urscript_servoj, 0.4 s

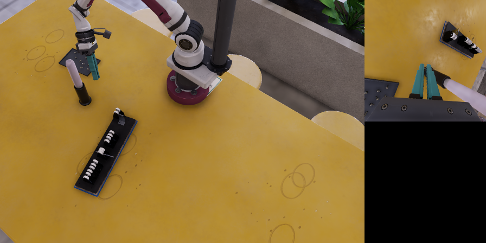R joints 69 40 105 14 66 -52, 222 -276 839, 31 41 -86, 76 43 48, 6. Camera 673 495 1875, -41 -32 -85, -62 79 0
servoj([1.2034, 0.7007, 1.8315, 0.2386, 1.1516, -0.9141])
rq_move(236)

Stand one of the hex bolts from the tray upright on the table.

servoj([1.2062, 0.6714, 2.0213, 0.4705, 1.2708, -0.8158])
rq_move(255)
